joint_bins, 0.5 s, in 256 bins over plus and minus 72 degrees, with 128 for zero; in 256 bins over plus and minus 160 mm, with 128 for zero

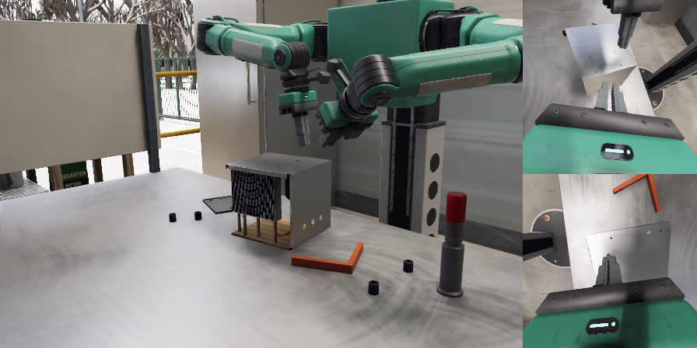R joints 94 15 -101 104 -88 69 -14, 495 66 237, -1 18 -98, 98 20 2, 2. L joints 79 55 -88 93 -46 71 99, 566 204 264, -25 -73 -63, -95 31 2, 7. Torso joints 689. Camera 1343 865 438, -64 -73 -24, -75 67 -3

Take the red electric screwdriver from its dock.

116 160 132 145 127 100 114 0 144 143 122 136 104 140 145 149 132
